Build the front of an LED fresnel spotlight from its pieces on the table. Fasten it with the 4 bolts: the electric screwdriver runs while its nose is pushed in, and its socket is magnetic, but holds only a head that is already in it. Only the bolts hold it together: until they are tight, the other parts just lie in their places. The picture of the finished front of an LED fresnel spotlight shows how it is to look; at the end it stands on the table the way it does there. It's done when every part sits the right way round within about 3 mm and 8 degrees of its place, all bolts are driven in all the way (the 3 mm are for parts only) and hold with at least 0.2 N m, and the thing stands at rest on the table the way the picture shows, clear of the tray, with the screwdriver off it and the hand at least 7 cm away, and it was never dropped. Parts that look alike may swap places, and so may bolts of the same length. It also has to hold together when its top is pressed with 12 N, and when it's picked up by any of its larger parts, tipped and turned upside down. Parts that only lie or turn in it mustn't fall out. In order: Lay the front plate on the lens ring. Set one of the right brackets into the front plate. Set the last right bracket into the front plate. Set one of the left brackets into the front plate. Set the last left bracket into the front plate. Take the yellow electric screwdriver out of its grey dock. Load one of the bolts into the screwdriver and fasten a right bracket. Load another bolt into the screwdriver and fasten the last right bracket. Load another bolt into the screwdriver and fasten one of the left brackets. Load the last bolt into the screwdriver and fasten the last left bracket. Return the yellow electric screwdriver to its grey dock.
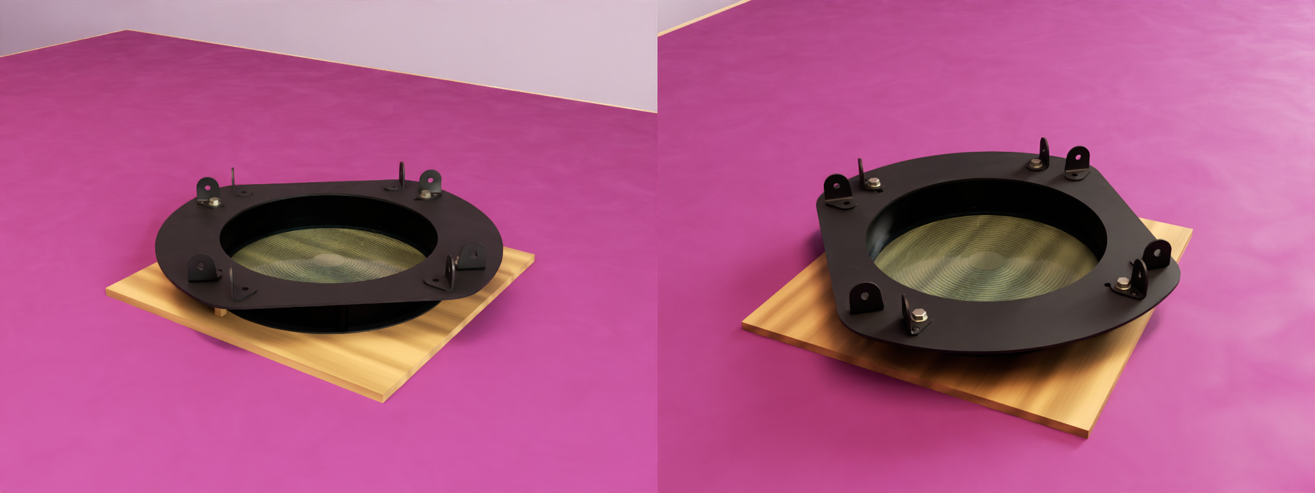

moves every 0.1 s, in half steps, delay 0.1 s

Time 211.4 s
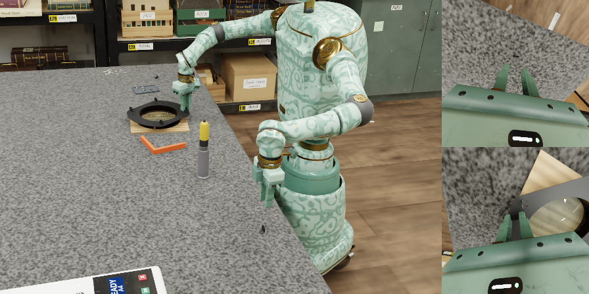C528 R476729766500600500431500428017e507664831 L547717577500600500536499407027e611654609

R502500500500500500507
hold
hold
hold
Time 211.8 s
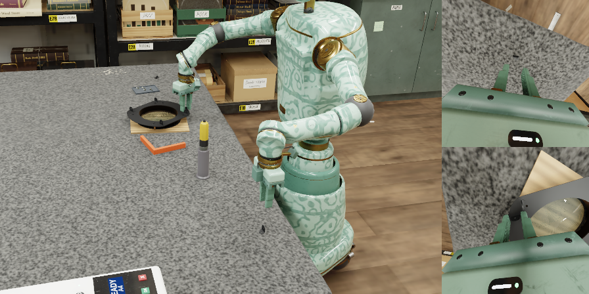C528 R476729765500600500431500428024e507664831 L547717577500600500536499407027e611654609

R500494500 L500510500
R500486500 L500524500
R500476500 L500540500
R500470500 L502548500
R500464502 L502550500
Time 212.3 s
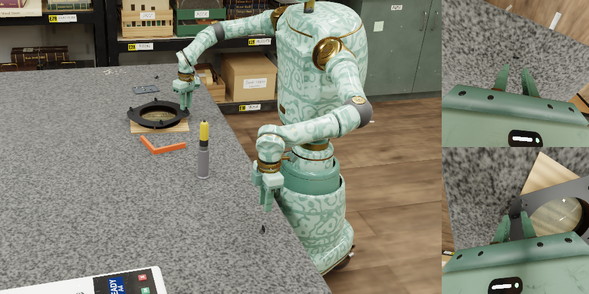C528 R476727765500600500431500428024e506663832 L547721577501600500535500407027e611656609

R500456504 L500550500
R500458502 L500544500
R502470500 L502536500
R502484500 L502524500
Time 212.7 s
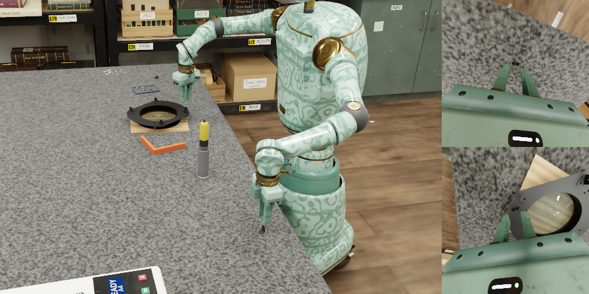C528 R476719766500600500431500428024e506658833 L547732577501600500536500407027e609660610

L502514500
hold
R500498500
hold
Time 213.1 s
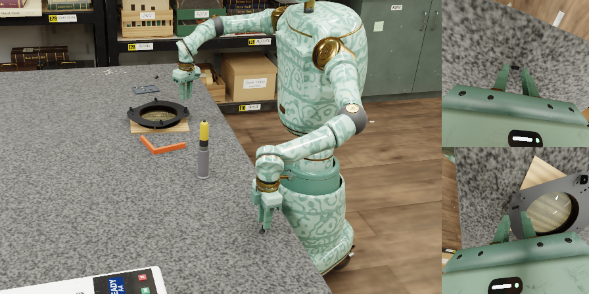C528 R476717766500600500431500428024e505657833 L547736577501600500536499407027e608662610

L500500500
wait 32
L500500500500498500500
L498506498498494502500
L496512498498492502500
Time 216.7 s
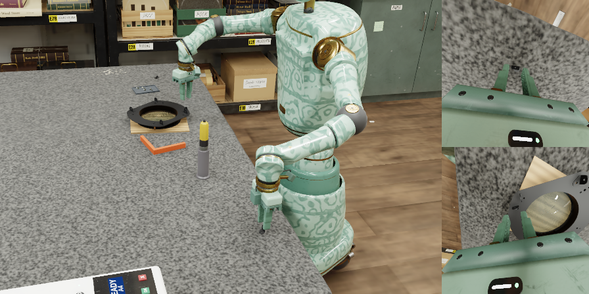C528 R476717766500600500431500428024e505657833 L547736577500600500536499407027e608662610

L498516498500494502500e494502500
L498516498
L500512498
L502508502
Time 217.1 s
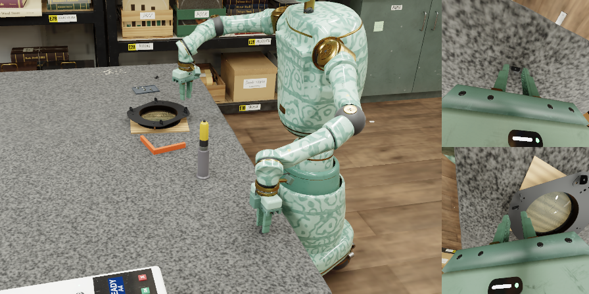C528 R476717766500600500431500428024e505657833 L546739576499600499540500408027e607663611

hold
L502500500
hold
L500498500500500500473
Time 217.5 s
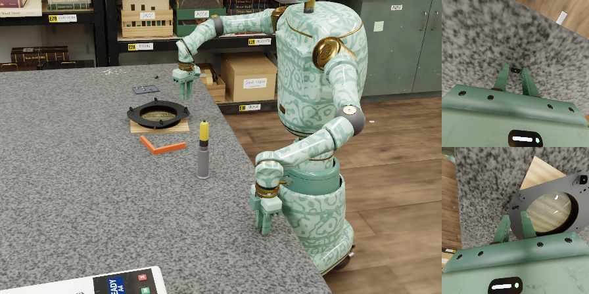C528 R476717766500600500431500428024e505657833 L546740576499600499540500408027e607663611

hold
hold
hold
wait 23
L502486502
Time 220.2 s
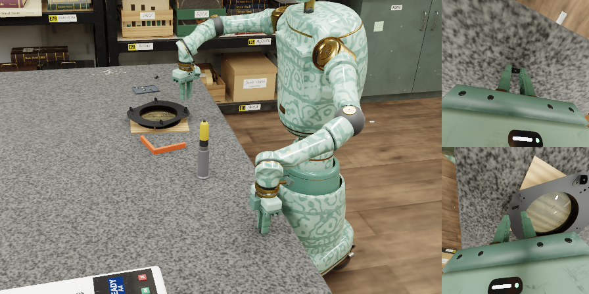C528 R476717766500600500431500428024e505657833 L546740576499600499540500408018e607663611

L502470502
L502452500
L500438500
L502424500
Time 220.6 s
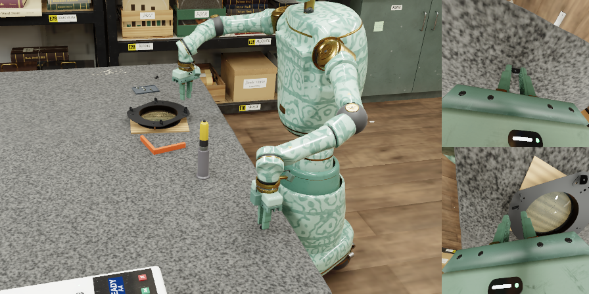C528 R476717766500600500431500428024e505657833 L546735576499600499540499408018e609660610

L502414502
L500408500
L500406498
L500402496
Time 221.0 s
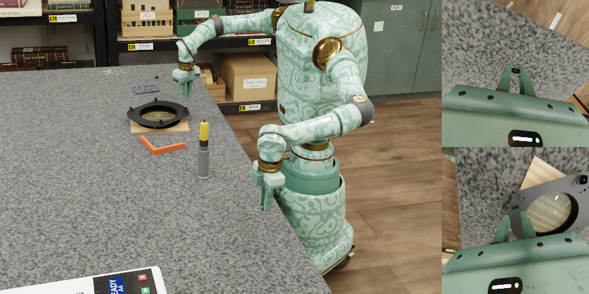C528 R476717766500600500431500428024e505657833 L546717576499600499540499408018e612653609

L500402498
L500406502
L500408504
L500414502
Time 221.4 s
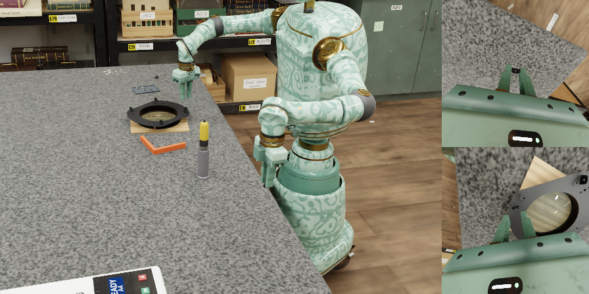C528 R476717766500600500431500428024e505657833 L546697576499600499540500408018e612649608

L500424502
L500444502
L500464500
L502482500
